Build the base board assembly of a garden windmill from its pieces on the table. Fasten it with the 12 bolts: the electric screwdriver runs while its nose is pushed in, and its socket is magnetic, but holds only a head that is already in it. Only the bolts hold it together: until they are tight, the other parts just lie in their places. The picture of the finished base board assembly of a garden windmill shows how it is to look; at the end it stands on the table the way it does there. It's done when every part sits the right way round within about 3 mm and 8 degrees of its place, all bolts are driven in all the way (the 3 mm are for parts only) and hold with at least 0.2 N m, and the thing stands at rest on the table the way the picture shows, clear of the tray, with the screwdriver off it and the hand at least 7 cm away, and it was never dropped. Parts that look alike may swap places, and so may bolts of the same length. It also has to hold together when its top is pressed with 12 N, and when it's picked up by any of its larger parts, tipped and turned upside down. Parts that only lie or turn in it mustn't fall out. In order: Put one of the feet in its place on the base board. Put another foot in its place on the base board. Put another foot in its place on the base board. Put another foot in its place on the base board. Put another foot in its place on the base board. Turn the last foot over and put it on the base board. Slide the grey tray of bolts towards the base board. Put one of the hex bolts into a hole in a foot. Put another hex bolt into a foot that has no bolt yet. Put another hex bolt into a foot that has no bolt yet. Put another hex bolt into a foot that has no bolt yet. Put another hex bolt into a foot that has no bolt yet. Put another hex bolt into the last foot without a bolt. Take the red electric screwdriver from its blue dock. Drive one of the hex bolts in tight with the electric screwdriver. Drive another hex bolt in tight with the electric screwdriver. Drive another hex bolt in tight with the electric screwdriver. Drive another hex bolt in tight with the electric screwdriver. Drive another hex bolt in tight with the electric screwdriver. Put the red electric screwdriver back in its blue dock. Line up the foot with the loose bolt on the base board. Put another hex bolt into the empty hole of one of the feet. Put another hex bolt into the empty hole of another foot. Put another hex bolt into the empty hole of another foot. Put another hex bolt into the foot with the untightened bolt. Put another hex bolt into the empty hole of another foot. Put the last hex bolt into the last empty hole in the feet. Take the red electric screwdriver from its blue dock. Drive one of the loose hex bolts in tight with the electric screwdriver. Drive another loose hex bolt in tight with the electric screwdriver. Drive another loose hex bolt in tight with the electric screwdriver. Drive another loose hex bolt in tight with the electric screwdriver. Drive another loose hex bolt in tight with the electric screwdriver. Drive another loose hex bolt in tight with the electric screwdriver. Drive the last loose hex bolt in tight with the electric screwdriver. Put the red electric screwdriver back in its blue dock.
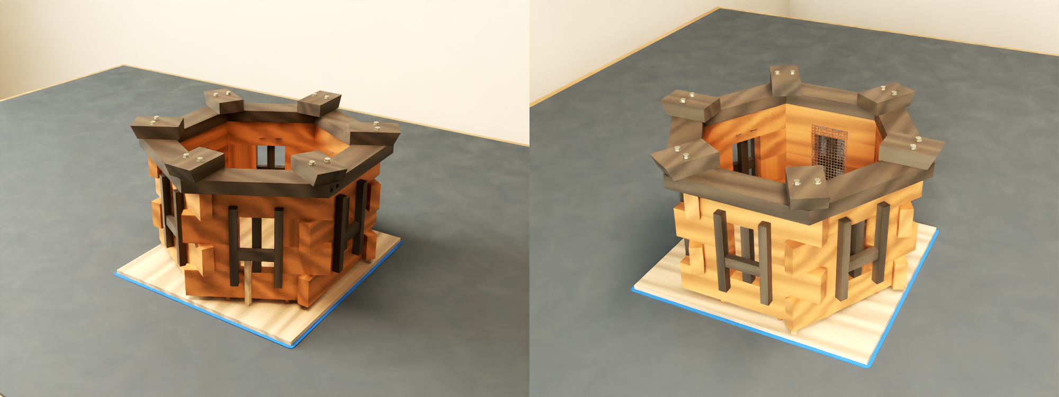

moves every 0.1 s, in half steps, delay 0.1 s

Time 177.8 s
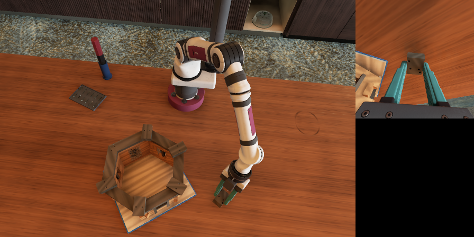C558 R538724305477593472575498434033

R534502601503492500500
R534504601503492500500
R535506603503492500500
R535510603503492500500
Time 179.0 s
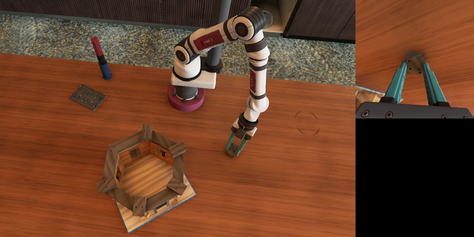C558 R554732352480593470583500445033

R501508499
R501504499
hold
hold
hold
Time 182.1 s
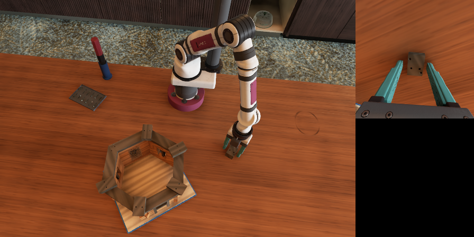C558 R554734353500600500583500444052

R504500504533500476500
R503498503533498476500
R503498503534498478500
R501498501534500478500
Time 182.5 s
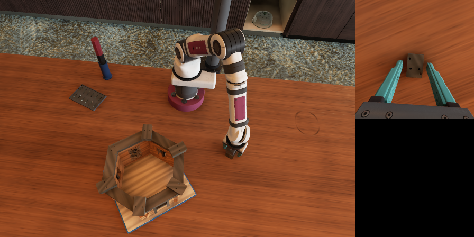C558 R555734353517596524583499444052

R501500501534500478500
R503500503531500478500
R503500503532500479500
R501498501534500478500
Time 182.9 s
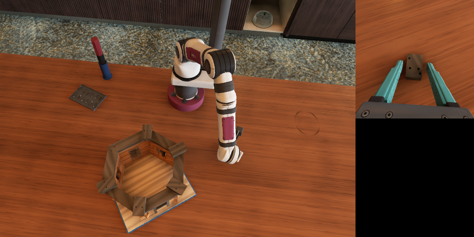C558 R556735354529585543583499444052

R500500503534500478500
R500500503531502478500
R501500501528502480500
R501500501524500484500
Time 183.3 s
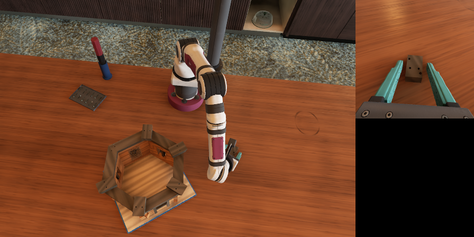C558 R557735355542567561583500444052

R501500501518500490500
R500500500512500492500
R500500500507500493500
R501500501506500495500
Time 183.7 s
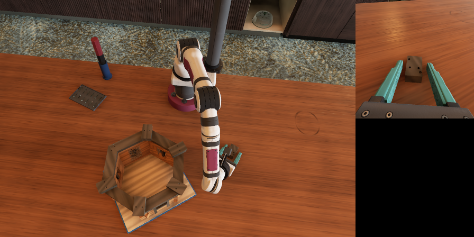C558 R557735355547554570583500444052

hold
R500500500
hold
hold
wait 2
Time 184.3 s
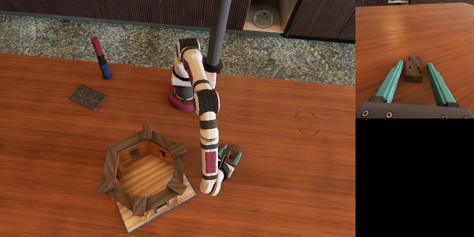C558 R557735355548551571583499444052

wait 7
R500500500500500500460
R500500500500500500460
R500500500500500500460
R500500500500500500460
R500500500500500500465
hold
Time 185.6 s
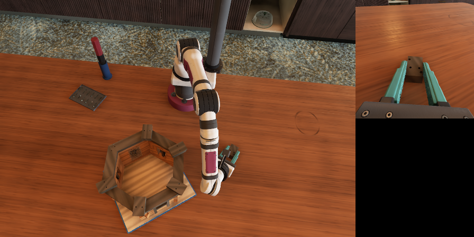C558 R557735355548551571583499444033

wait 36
R500496500
R500486500497500503500
R500480500491498505500
R500484500481496509500
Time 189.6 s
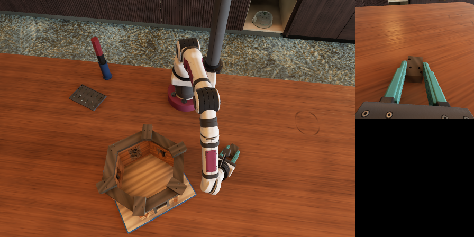C558 R557733355548553570583500444033

R499488501472494511500
R499490501468494515500
R499488501466494516500
R501490501468494518500
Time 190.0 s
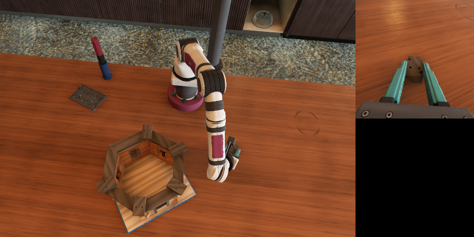C558 R557730355540570559585496447033

R499492501468494518500
R499494501468496518500
R499496499468496521500
R499496499468494521500
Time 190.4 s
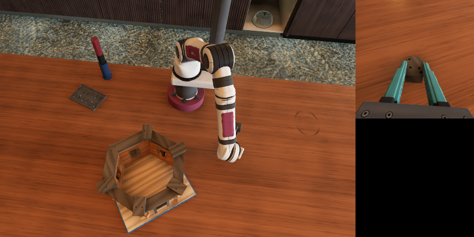C558 R556728355526589539588496452033

R499496499469494519500
R497496500468494518500
R499498499466496519500
R499498499465496518500
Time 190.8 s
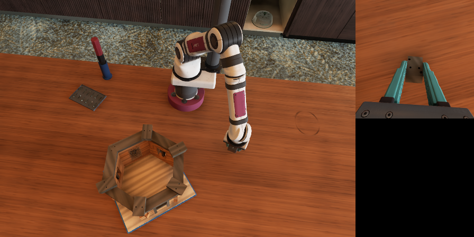C558 R556727354513597520590497456033

R499498499466494516500
R497498500466494516500
R497500500466494516500
R499500499465494515500
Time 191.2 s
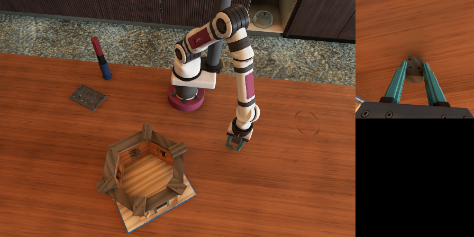C558 R555726354499600492592498461033

R500502497465494515500
R501502499467494514500
R500502497465494512500
R500502494467496511500
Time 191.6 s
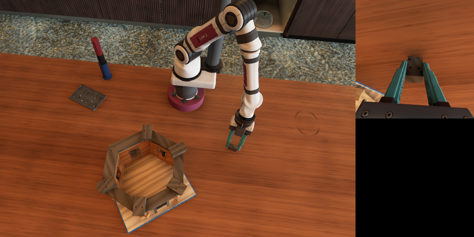C558 R555726354491595471594498466033

R502502493470496508500
R500502494477496507500
R500506494484498506500
R500512497
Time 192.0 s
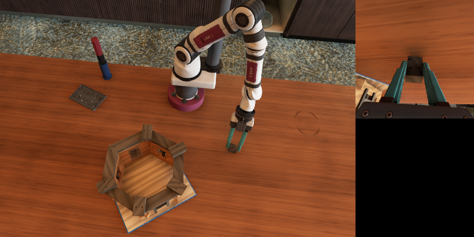C558 R556727353486587452595498469033

R501514499497500500500
R500512500
R500508500
hold
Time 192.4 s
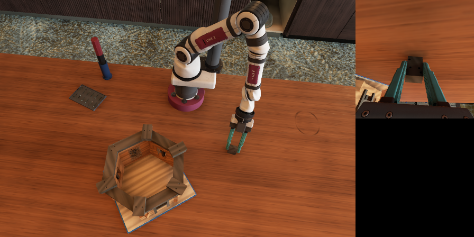C558 R556729352486586451595498469033

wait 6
R500502500500500500519
hold
hold
hold
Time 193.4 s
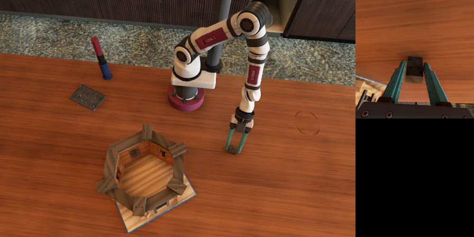C558 R556729352486586451595498469045

hold
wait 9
R500498500504500499500
R500498500513500497500
R499498501523500493500
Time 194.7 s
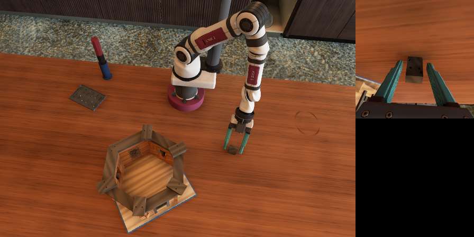C558 R556729352486587453595498469052

R499496501532500491500
R499496501535500491500
R501496499535500488500
R501496499536500487500
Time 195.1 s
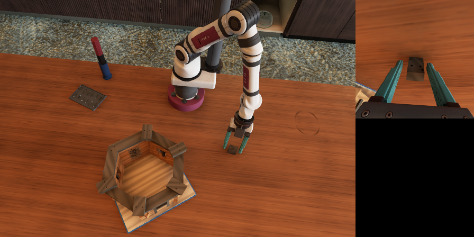C558 R555729353492596473595499468052

R501496499538500488500
R501498501538498488500
R503500503539498487500
R503500500539500487500
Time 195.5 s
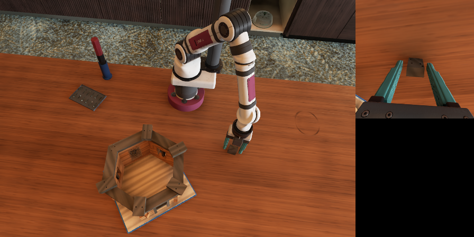C558 R555729352501600499595499468052

R503500500539500487500
R500500500536498487500
R500500500536498487500
R500502500538500488500
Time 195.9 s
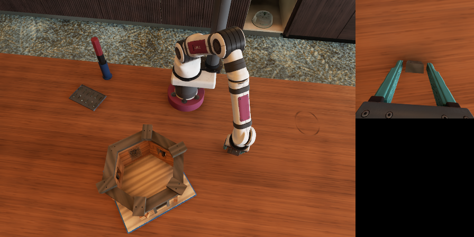C558 R556730353511596527595498468052

R500502500538500488500
R499502501538500488500
R499504501538500488500
R500504500535500488500
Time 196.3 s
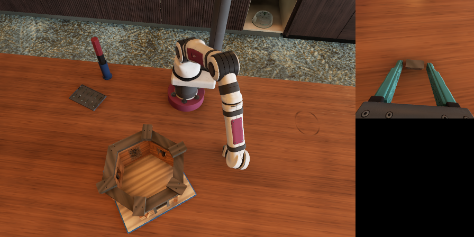C558 R556731353518584552595499468052

R500504500530500489500
R500502500525500492500
R500502500519502494500
R500502500513502497500
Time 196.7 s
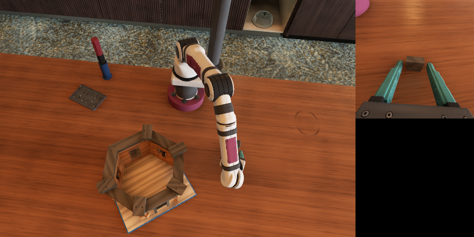C558 R556731353524570568595499468052

R500502500509500498500
hold
hold
hold
